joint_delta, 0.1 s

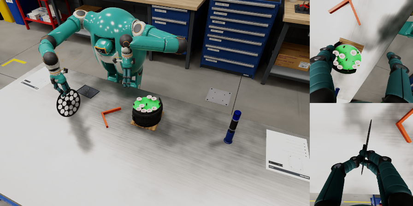R joints 92 26 -56 64 76 -101 -41, 560 -27 193, 0 0 -100, -10 100 0, 0, tips 0 -1 143, 12 3 146, -12 1 145. L joints 59 88 -28 131 -77 98 -99, 337 293 252, 1 -3 -100, -94 -35 0, 126, tips 0 72 146, 12 -72 147, -12 -72 147. Torso joints 466. Base. Camera 1238 871 1007, -68 -31 -67, -41 91 -1

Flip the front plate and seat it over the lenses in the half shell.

R496518514532503482591501t500505497i500494498m500497498 L492485510513505447608471t500482505i500515504m500515504
